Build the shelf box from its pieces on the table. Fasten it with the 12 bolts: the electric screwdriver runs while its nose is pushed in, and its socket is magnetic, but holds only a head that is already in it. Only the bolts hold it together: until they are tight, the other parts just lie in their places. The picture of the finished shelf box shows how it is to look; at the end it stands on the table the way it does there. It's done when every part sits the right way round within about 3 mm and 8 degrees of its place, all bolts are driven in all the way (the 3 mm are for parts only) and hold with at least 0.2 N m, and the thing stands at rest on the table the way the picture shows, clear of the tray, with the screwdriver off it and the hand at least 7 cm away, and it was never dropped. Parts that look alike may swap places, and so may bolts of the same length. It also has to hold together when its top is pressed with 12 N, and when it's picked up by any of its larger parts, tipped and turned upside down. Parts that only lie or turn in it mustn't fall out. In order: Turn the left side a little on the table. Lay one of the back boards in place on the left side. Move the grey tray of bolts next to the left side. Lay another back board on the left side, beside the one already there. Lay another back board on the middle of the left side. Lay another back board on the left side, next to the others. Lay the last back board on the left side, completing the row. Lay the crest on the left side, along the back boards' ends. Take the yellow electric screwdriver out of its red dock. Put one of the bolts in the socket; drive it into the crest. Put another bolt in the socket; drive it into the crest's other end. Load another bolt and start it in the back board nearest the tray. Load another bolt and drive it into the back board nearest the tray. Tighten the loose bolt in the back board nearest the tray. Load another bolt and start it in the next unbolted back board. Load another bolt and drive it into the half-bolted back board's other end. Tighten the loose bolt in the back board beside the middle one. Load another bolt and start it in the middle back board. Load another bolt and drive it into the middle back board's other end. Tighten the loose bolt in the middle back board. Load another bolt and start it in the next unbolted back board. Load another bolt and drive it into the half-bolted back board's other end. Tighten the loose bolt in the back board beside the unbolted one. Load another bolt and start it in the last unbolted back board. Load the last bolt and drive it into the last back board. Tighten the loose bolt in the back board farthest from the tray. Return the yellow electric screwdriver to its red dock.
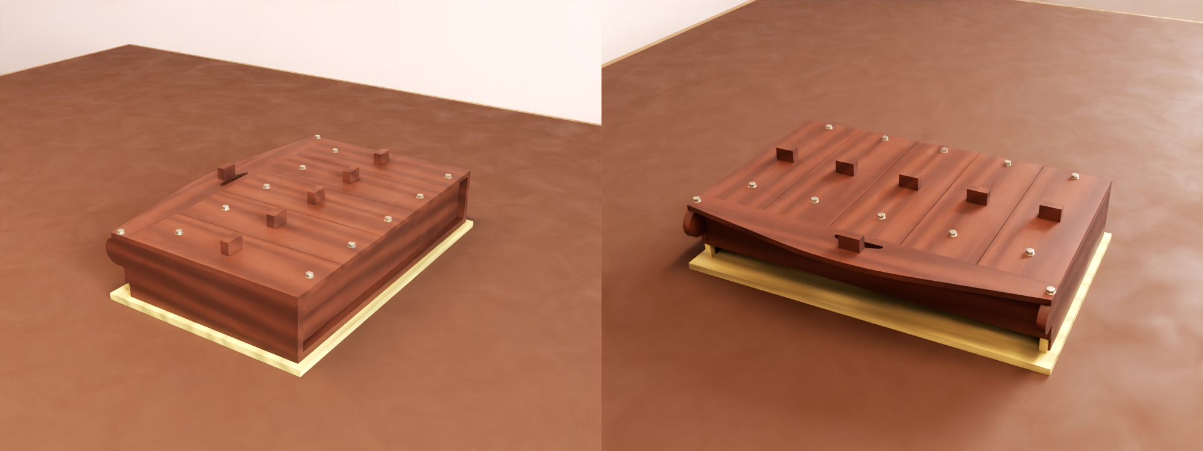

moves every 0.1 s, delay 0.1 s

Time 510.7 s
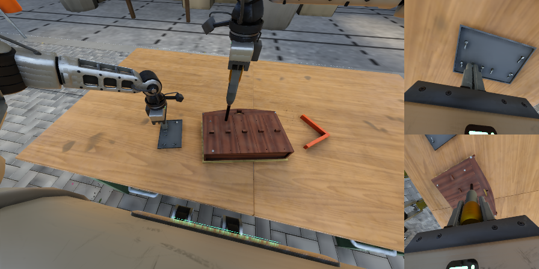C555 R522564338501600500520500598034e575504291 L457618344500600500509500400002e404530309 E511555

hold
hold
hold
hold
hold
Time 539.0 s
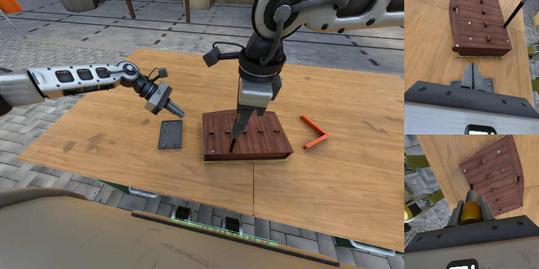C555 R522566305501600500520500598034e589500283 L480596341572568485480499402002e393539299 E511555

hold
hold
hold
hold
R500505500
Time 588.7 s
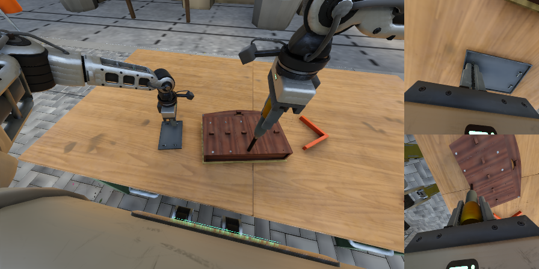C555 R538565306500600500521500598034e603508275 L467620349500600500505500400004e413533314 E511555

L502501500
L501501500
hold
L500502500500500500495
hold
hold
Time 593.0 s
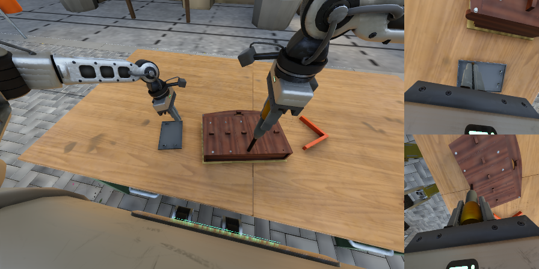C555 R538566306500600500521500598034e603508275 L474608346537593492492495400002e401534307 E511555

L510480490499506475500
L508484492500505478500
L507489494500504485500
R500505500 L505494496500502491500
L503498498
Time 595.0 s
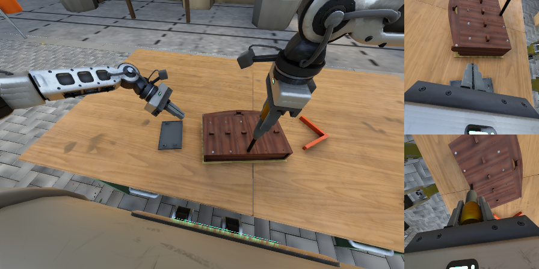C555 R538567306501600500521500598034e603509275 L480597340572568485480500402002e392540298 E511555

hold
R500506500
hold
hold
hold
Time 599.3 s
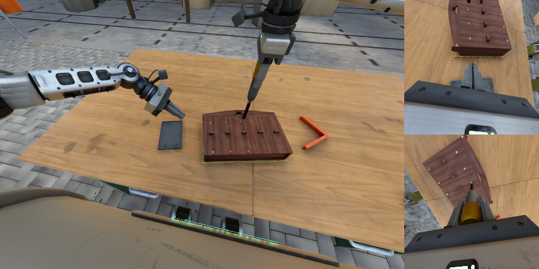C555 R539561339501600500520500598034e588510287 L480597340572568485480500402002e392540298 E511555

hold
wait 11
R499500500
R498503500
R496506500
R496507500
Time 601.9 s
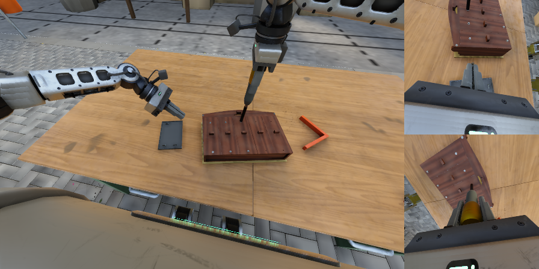C555 R537565339501600501520499598034e587512288 L480597340572568485480500402002e392540298 E511555

R501502499
R502502500
R501502501
R500503501
hold
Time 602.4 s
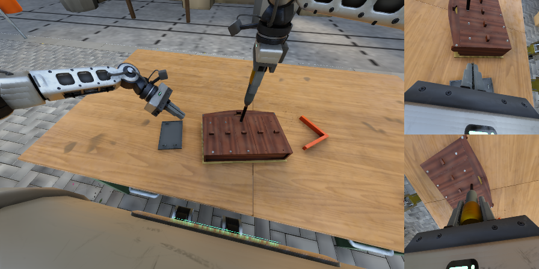C555 R537565339500600500520500598034e588512288 L480597340572568485480500402002e392540298 E511555

R500504500
R500505500
R500505500
R500505500
R500506500
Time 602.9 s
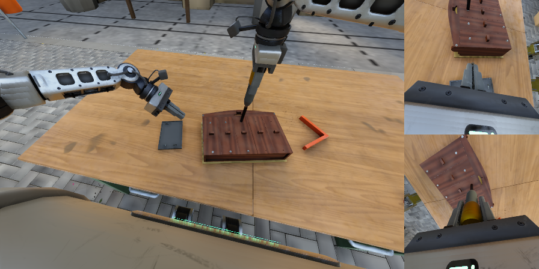C555 R537566339501600500520500598034e587512288 L480597340572568485480500402002e392540298 E511555

R500506500
R500506500
R500507500
hold
hold
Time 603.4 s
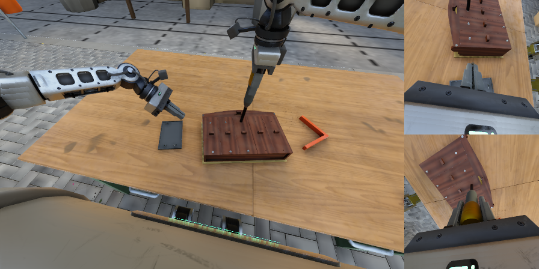C555 R537566339501600500520499598034e587512288 L480597340572568485480500402002e392540298 E511555

hold
hold
hold
hold
hold
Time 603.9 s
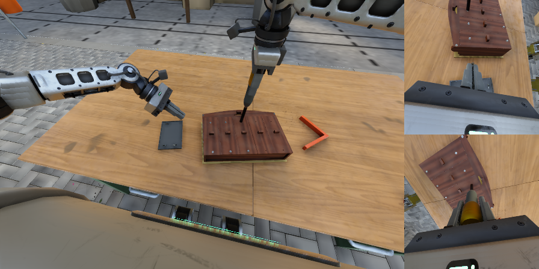C555 R537567339501600500520499598034e587512288 L480597340572568485480500402002e392540298 E511555

hold
hold
hold
hold
hold
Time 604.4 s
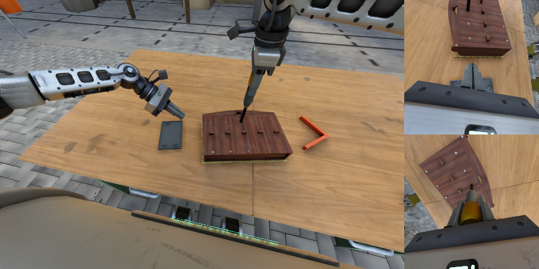C555 R537567339501600500520499598034e587512288 L480597340572568485480500402002e392540298 E511555

hold
hold
hold
hold
R500505500
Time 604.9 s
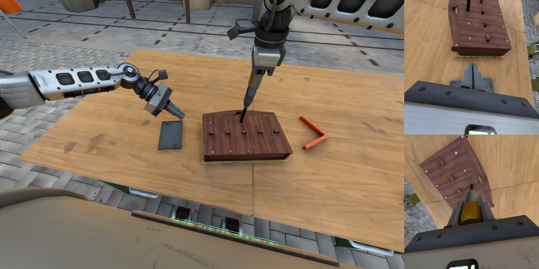C555 R537567339501600500520499598034e587512288 L480597340572568485480500402002e392540298 E511555

R500506500
hold
hold
R500506500
hold
hold
R500507500
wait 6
Re502513502
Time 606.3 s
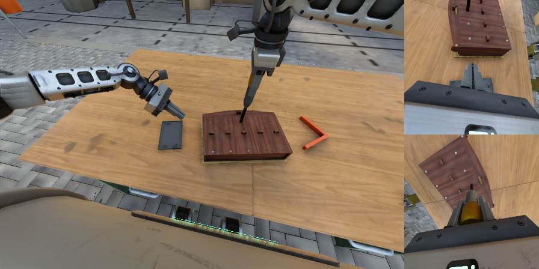C555 R537567339501600501520499598034e587513288 L480597340572568485480500402002e392540298 E511555

hold
hold
hold
R500506500
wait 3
R501503500499498501500
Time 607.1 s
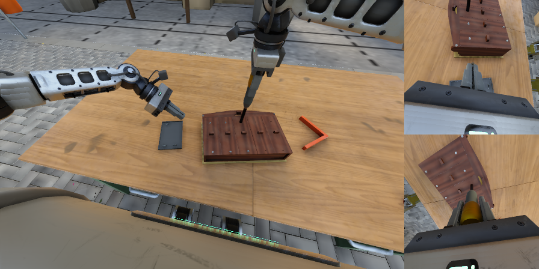C555 R537568339501600501520499598034e588515288 L480598340572568485480500402002e392540298 E511555

R501498500499495501500
R501494500
R500491499500498500500
R500490499
hold
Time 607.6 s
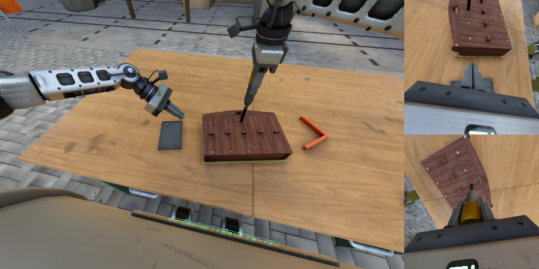C555 R537565339500600500515500599034e588515288 L480598340572568485480500402002e392540298 E511555

hold
hold
hold
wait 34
R498497500500500501500
R495490500500501503500
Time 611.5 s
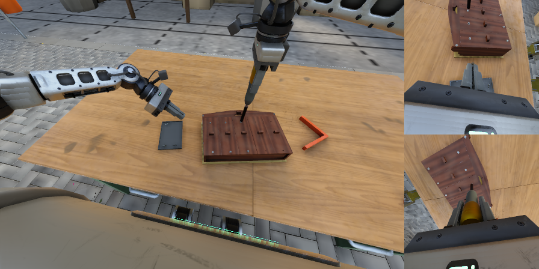C555 R537564339500600500515500599034e588514288 L480598340572568485480500402002e392540298 E511555

R487485499501501508500
R475486497503501515500
R465491494504502520500
R459494492504502523500
R459496492504502523500
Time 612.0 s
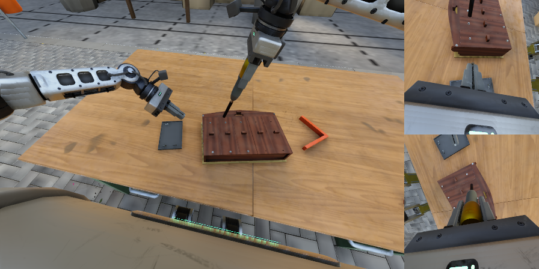C555 R525559337476597505518499598034e590516287 L480598340572568485480500402002e392540298 E511555

R463498493504502522500
R469499494503501519500
R478501496502501514500
R487503498501501508500
R494502499501500504500
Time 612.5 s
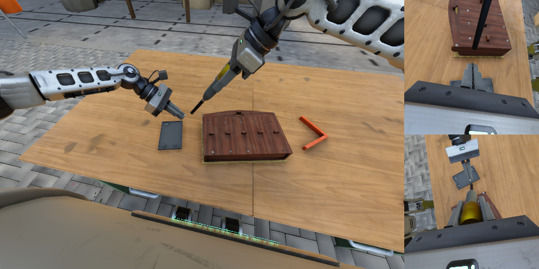C555 R508559334446583511521500598034e594525285 L480598340572568485480500402002e392540298 E511555

hold
hold
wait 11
R497501500
R493503500
R491505501
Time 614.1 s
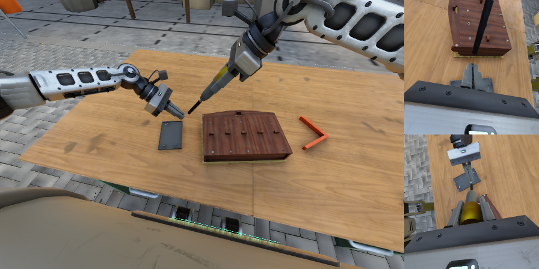C555 R507560334444582512520500598034e594527285 L480598340572568485480500402002e392540298 E511555

R491505501
R493504500 L500499500
R496503500
R499502500
R499501500
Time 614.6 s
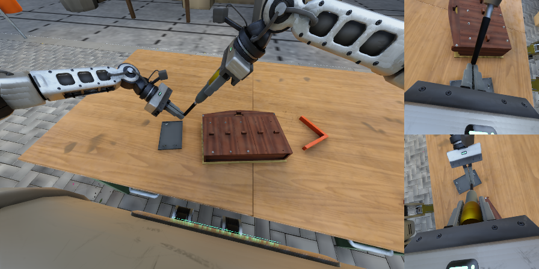C555 R503563334444582512520500598034e592528287 L480598340572568485480500402002e392540298 E511555

R499501501e499497501
hold
R500501500
R500502499
R499502499
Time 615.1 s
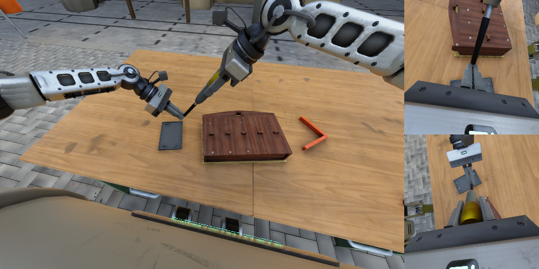C555 R503563335444582511520500598034e592528287 L480598340572568485480500402002e392540298 E511555

R498501499
R497502500
R496504500
R496505501
R496505501
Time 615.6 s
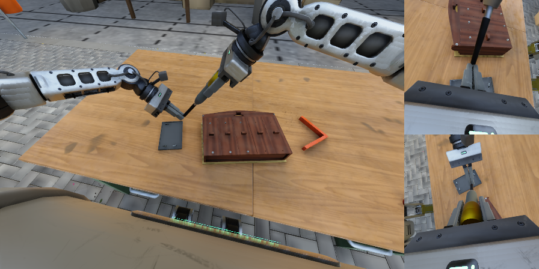C555 R502564335444582512520500598034e591528287 L480599340572568485480500402002e392540298 E511555

R496504500
hold
hold
hold
R500501500
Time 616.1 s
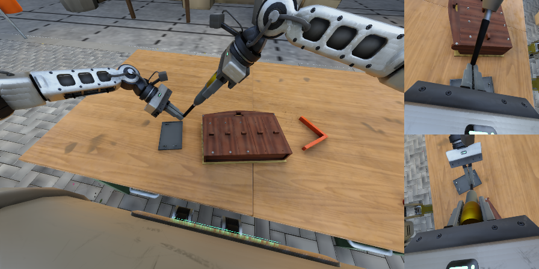C555 R502565335445582512520500598034e591528288 L480599340571569485480499402002e392540298 E511555

R502498499
R501498499
R500499500
R499500500
hold
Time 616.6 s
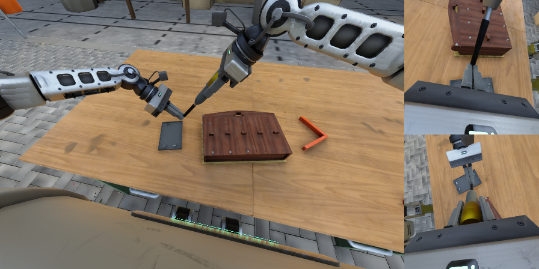C555 R502564335444582512520500598034e592528287 L480598340572568485480500402001e393540298 E511555

hold
hold
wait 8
R500500500 L501499500500500499514
L501499500500500499513
hold
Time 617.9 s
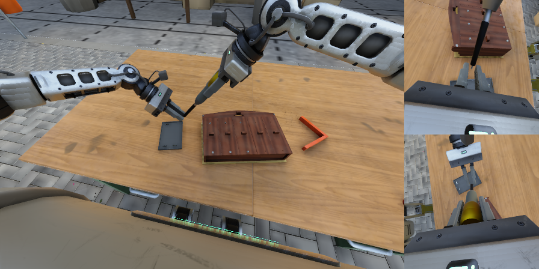C555 R502564335444582512520500598034e592528287 L480598340572567485480500402015e392541298 E511555

R504494499500500500500 L495497500500500501500
R510486498499500499500 L489491502500500502500
R523481499499500494500 L484494504499498508500
R539482501498500487500 L481504506499495517495
R549486503497500483500 L479515508499493524500
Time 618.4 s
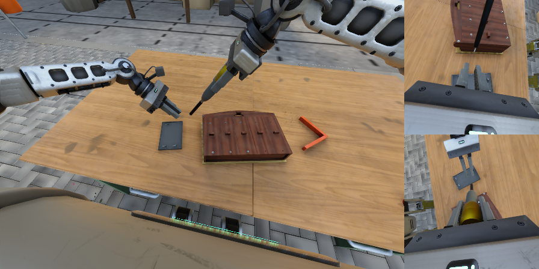C555 R510559334450586511520500598034e593525286 L475596341566574486483497402008e391538297 E511555

R553490504496500481500 L477521509500492526500
R555495506496500481500 L475524510500491527500
R556498508496500481500 L475525510501490528500e515489515
R556504508496500482500e502489495 L477523509503490526500
R553509507497500483500 L479521508503491524500
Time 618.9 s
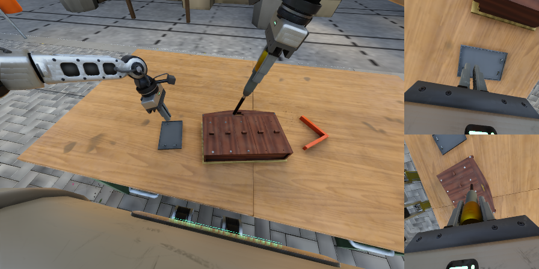C555 R539554337482598503520500598034e596514283 L462606346525597495502494400008e397530303 E511555

R540511505498500486500 L484517506503493519500
R525516503498500491500 L490515504502495512500
R511512501499500495500 L494509502501498506500
R504505500
L500500500501500501500
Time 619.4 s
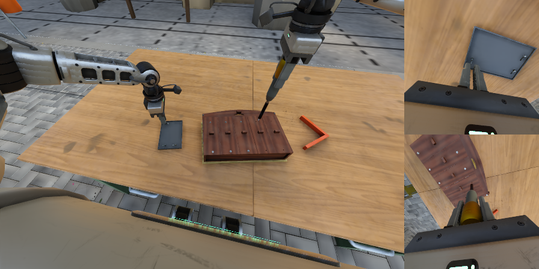C555 R554560339501600500520500598034e597513282 L456614349500600500512500401008e404530308 E511555

hold
L500500500500500500500
L500500499
hold
hold
hold
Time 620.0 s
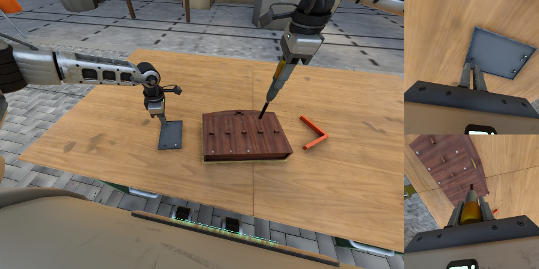C555 R554561339501600500520500598034e597513282 L456614349500600500512500401008e404530309 E511555

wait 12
R499500500 L500501500
R497502501 L500507500
R494504502 L500512499
R495505502 L500512499
R498504501 L500509500
R500503500
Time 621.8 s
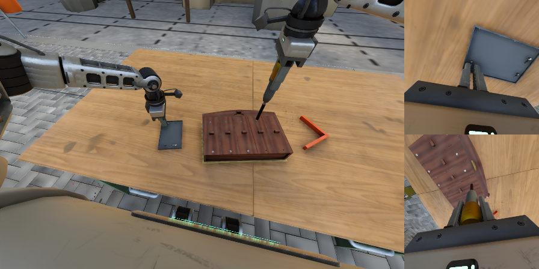C555 R552563339501600500520500598034e596514283 L456619348500600500512500401008e405532309 E511555

R500503500 L501502500500500500503
R500505500 L500500500500500500503
R500507500 L500500500500500500496
L502500500
L503500501
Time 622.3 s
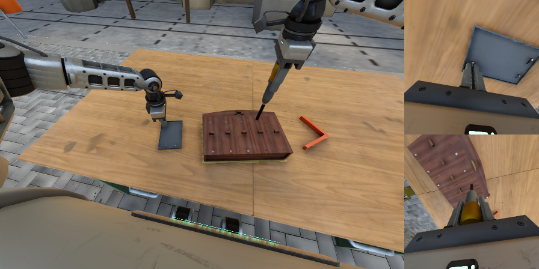C555 R552564340501600500520500598034e596515283 L456620349500600500512500401004e405532309 E511555

R500505501 L502500501
L501501500
L501501500
hold
hold
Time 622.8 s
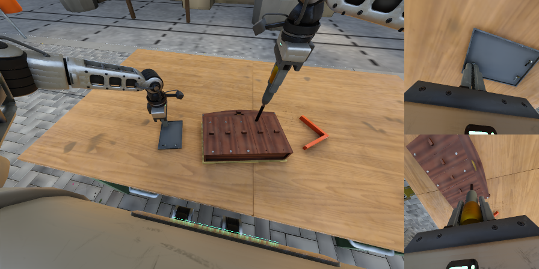C555 R552565340501600500520500598034e596515283 L457620349500600500512500401004e406533310 E511555

L500501500500500500495
hold
hold
hold
hold
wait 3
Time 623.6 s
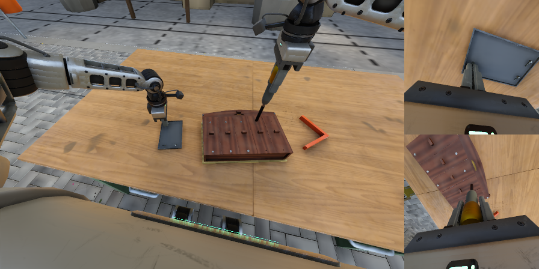C555 R552565340501600500520500598034e596515283 L457620349500600500512500401002e406533310 E511555

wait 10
R500502500
R500503501
R500504501
R500504500
R500504500
hold
hold
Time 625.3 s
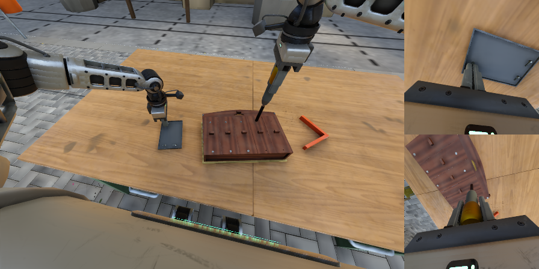C555 R552565340501600500520500598034e596515283 L457620349500600500512500401002e406533310 E511555

hold
hold
hold
hold
hold
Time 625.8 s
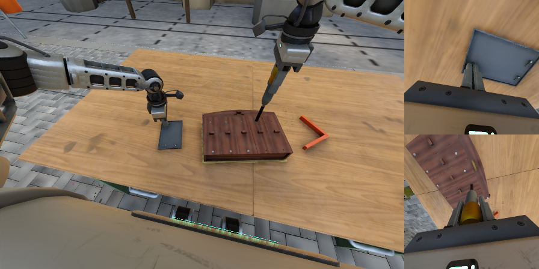C555 R552565340501600500520500598034e596516283 L457620349500600500512500401002e406533310 E511555

hold
hold
hold
R500502501
R499500501
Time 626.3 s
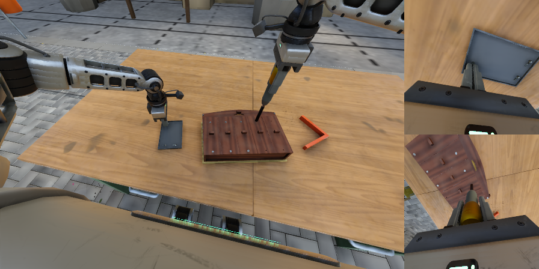C555 R552565340501600500520500598034e596516283 L457620349500600500512500401002e406533310 E511555

R499499501
hold
hold
hold
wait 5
R500496500 L501494500499500499500
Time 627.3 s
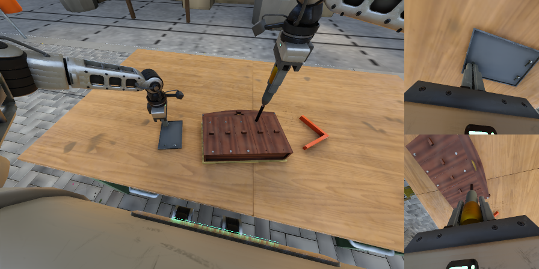C555 R552565340501600499520500598034e595515283 L457620349500600500512500401002e406533310 E511555

R500492500 L502486500499501497500
R500487500 L509480498499504490500
R500485500 L517478494497507482500
R500490500 L524478492497509476500
L528478490497510474500
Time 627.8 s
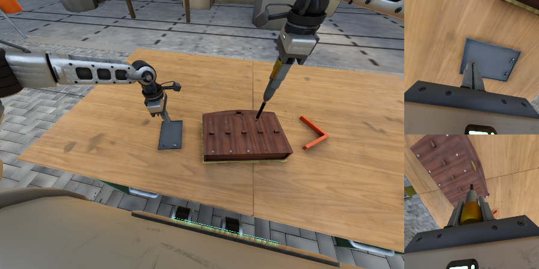C555 R552560340500600500520500598034e595514283 L462611347519598496504495400002e401531307 E511555

L528478490498509473500
L526478491499509472500
R500499500 L523479491500508474500
L520481492501507476500
L516487494501505482500
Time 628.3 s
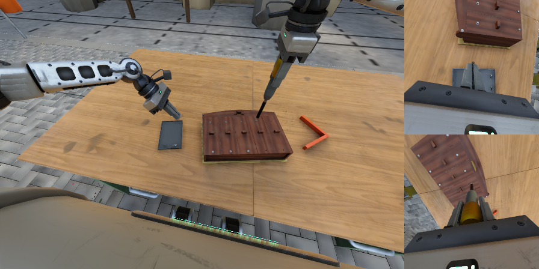C555 R552560340501600500520500598034e595513283 L476599342562578487485496401002e394536300 E511555

L511494496501503488500
L506498497
hold
L500500500500500500500
L500500500
hold
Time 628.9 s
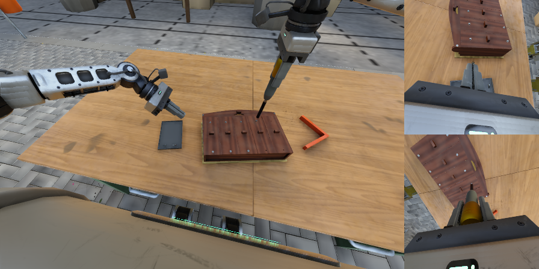C555 R552560340501600500520500598034e595513283 L480597340572568485481500402002e392540298 E511555

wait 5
R499496500
R496489499500500502500
R487484498501500506500
R473485495502500511500
R460489493503500515500
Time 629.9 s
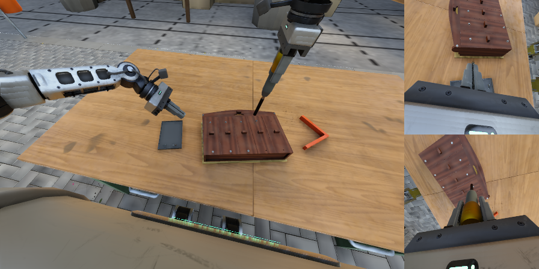C555 R548556339494600501520500598034e595512283 L480597340572568485480500402002e392540298 E511555

R453493493504500517500
R451497494504500519500
R450501494504500519500e501512502
R452504493503500519500
R455506494503500518500
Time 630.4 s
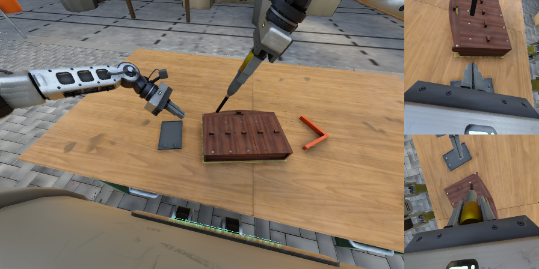C555 R522555336463592508520500598034e595517284 L480597340572568485480500402002e392540298 E511555

R462508496503500516500
R473509497502500511500
R485507499501500506500
R494503500
hold
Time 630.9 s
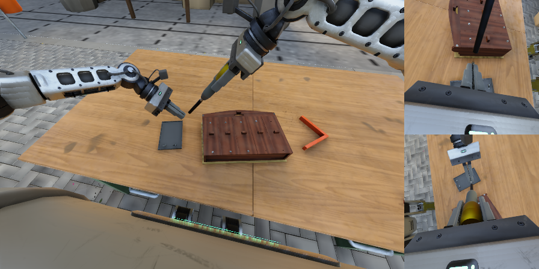C555 R507559334444582511520500598034e595525285 L480597340572568485480500402002e393540298 E511555

hold
R500499500
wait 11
R496501500
R490504501
R489506502
R493506501
